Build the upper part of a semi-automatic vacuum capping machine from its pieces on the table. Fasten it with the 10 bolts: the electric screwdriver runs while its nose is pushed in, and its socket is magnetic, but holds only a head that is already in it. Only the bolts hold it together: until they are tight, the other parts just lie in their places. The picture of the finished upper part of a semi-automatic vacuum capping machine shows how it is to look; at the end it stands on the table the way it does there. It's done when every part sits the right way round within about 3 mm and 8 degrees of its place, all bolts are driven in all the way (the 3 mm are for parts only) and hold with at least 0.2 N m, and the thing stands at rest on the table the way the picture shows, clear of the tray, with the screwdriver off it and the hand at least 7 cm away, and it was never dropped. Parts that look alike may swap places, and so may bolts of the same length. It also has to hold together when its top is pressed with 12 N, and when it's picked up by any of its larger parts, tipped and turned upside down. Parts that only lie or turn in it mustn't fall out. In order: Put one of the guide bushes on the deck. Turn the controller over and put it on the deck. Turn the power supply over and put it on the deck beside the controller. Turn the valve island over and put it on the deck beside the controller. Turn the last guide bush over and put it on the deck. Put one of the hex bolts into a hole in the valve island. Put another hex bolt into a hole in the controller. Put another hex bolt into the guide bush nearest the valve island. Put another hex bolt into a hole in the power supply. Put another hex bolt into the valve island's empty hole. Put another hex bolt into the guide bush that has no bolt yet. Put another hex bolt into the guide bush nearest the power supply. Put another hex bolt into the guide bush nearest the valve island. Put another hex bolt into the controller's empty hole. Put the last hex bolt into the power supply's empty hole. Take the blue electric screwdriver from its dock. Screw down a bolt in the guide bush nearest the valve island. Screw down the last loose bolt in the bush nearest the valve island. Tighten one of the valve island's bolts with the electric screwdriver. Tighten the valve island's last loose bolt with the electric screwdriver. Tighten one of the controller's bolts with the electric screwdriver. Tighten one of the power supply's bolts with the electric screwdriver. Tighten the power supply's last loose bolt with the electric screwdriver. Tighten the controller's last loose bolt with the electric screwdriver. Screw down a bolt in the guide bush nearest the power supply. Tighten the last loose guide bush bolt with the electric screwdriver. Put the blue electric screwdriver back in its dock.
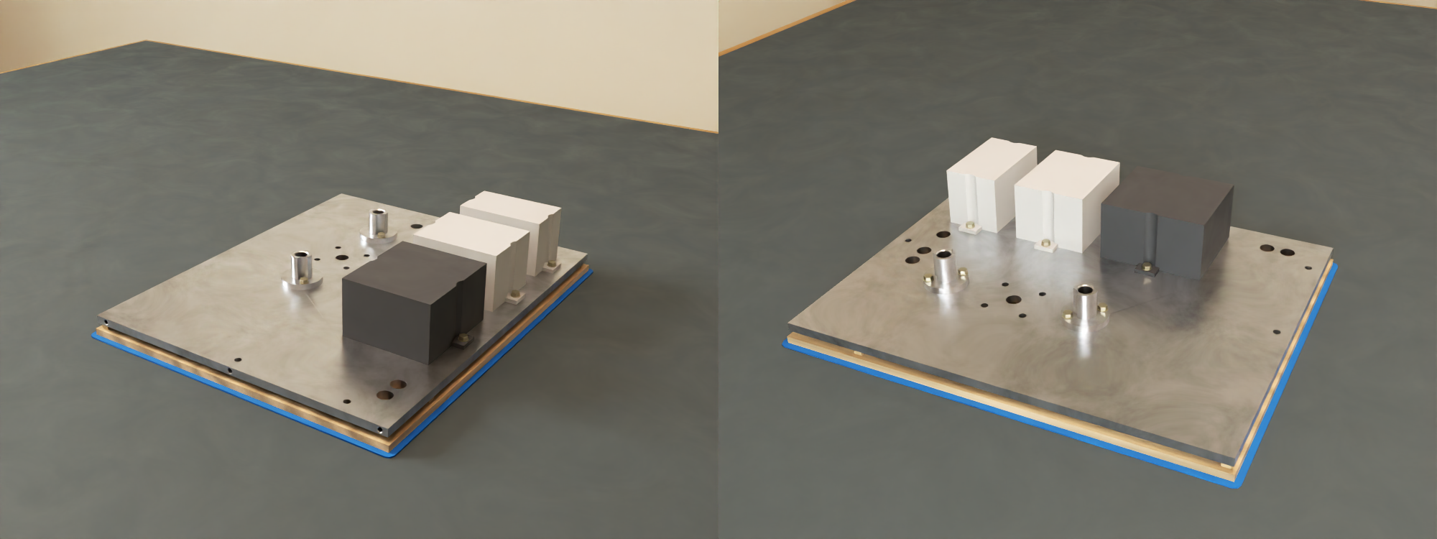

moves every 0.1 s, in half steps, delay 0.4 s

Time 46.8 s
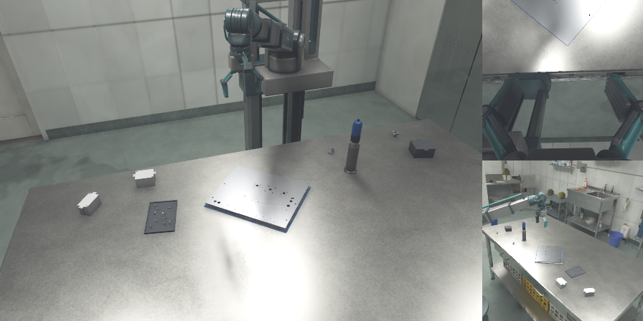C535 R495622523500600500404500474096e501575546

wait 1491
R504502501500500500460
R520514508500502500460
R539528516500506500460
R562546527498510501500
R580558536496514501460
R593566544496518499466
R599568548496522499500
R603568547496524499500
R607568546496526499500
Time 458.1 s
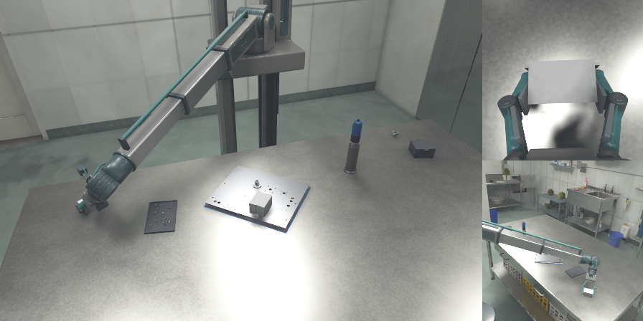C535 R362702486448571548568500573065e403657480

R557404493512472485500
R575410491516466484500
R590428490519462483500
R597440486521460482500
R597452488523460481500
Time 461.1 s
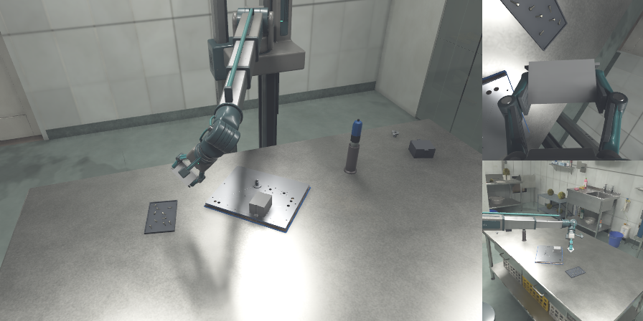C535 R453665475442575532430434527065e488621482

R580504494529462486500
R578504494527462486500
R580506492527462486500
R580508492527462486500
R582510491529462486500
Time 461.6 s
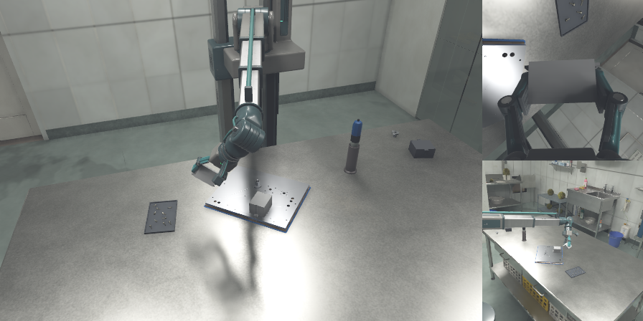C535 R469666473441575531420440493065e502621481

R580510492529462486500
R583512490529462486500
R585514490527462486500
R587518489530462488500
R586522492530462488500
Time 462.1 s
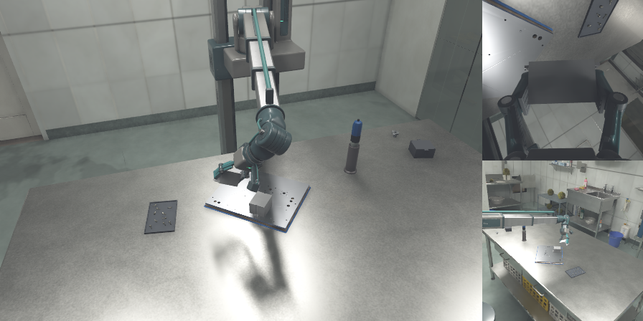C535 R486668472440575530421453460065e518623480

R586528492530462488500
R588534491530464488500
R587544489530464490500
R583554490533466491500
R571564492533468491500
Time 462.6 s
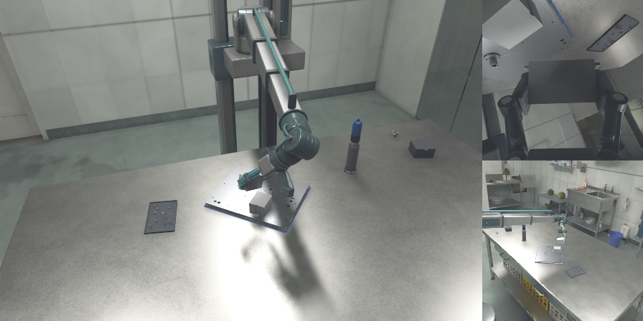C535 R503672470439574529433471432065e534627479

R558570495531472491500
R537574498525480493500
R520576497518488496500
R506568500509494497500
R503556501
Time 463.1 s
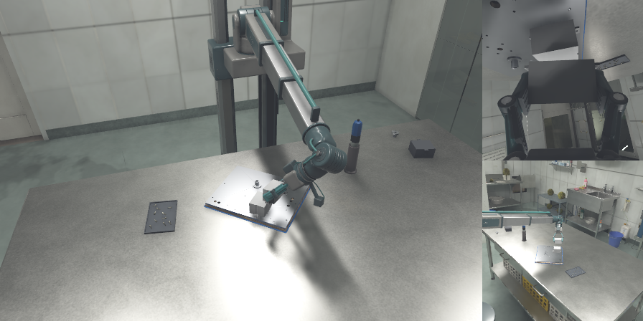C535 R520683468437571530451493413065e549638475

R501534502
hold
R500506500
hold
hold
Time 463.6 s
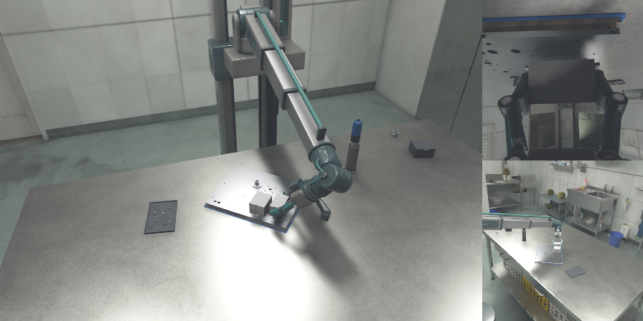C535 R522696468437570532456501410065e552651474

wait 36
R498500501498500501500
R496502499496500501500
hold
hold
hold
hold
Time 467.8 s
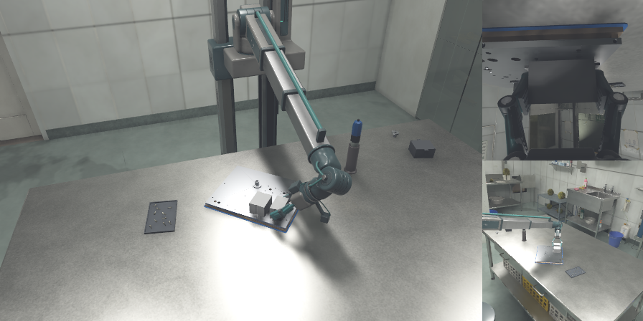C535 R522697468437571532456501410065e552651474

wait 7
R500502500
R500508500
R500510500
R500508500
hold
hold
hold
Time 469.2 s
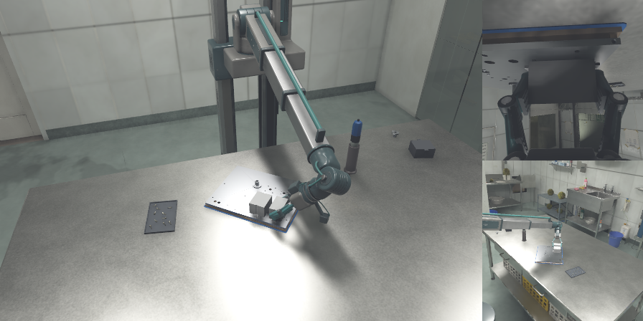C535 R522698468436571531456499410065e552652474

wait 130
R500504500498500501514
R500504500498500501512
hold
hold
R501500502500500500500
hold
R502498499
